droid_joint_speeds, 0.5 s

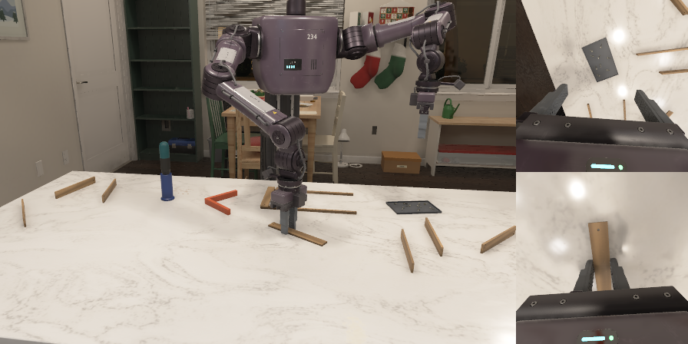R joints 67 23 -96 60 -66 -11 90, 536 -159 772, 0 0 -100, -58 81 0, 26. L joints 120 56 -124 107 -76 13 13, 461 290 1021, 0 0 -100, 82 -57 0, 110. Torso joints 783. Base. Camera 1555 -480 1273, -93 21 -30, 22 98 0

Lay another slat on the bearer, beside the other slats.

[0.12, 0.11, -0.01, 0.27, -0.10, 0.03, 0.02, 0.81, 0.00, 0.01, 0.00, 0.01, 0.00, 0.00, 0.00, 0.00, 0.000, 0.000, 0.000, 0.000]
